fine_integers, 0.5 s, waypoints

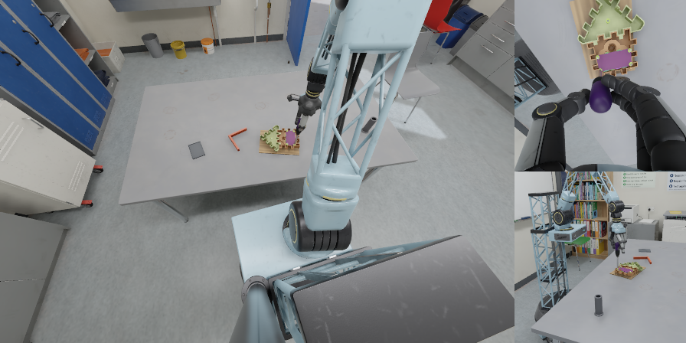R 563 -209 212, 1 1 -100, 83 -56 0, 27, tips 0 -26 175, 30 10 177, 0 24 177, -30 95 176. Base. Camera 3 186 876, 47 -13 -88, -26 -96 0
56347,-20859,21230,-27720,-14669,-165,2666,0,-2571,17535,3034,1024,17738,0,2425,17689,-3034,9482,17599,0,0,0

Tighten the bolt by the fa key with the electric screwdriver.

56388,-20831,21319,-27716,-14669,-173,1185,0,-273,16637,3034,-567,17035,0,263,16823,-3034,9446,17615,1,-2,1
